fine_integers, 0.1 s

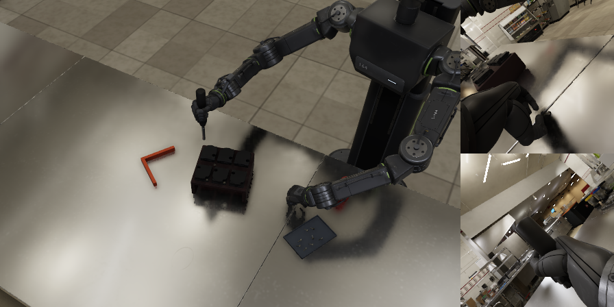R 712 -260 304, 64 76 7, 75 -64 13, 0, tips 29 55 86, 16 30 60, 5 28 59, -7 25 56, -18 24 54. L 568 45 12, -12 -1 -99, -4 100 -1, 3, tips 14 -28 90, 15 -51 92, 5 -37 62, -8 -33 56, -18 -32 50. Base. Camera 1361 515 1326, -45 -46 -76, -71 71 0
71202,-26035,30379,-16138,-8899,-18443,0,2862,5453,8606,1626,2985,5959,460,2843,5940,-742,2483,5620,-1788,2415,5419,56840,4514,1170,575,-30192,125,313,1447,-2803,9005,1496,-5100,9158,508,-3652,6194,-807,-3341,5560,-1811,-3247,5012,0,0,0

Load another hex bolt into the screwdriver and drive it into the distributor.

71174,-25975,30451,-16188,-8933,-18411,0,2613,6036,8229,1782,3768,4653,457,3754,4755,-865,3700,4298,-1867,3422,3822,55957,4770,726,1324,-30161,155,296,1454,-2856,9005,1477,-5055,9145,473,-3672,6161,-810,-3340,5567,-1803,-3247,5022,6,0,-2
